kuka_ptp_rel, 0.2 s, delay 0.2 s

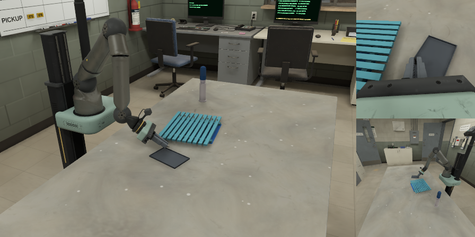R joints 8 38 -21 129 123 53 25, 555 -116 39, 76 25 -60, 32 -95 0, 6. Torso joints 433. Base. Camera 1154 -1168 725, -41 81 -42, 90 44 -2

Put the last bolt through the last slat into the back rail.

PTP_REL {A1 -2.67, A2 -3.45, A3 0.53, A4 -0.72, A5 -11.90, A6 -5.70, A7 8.36}
GRIP(0.0)
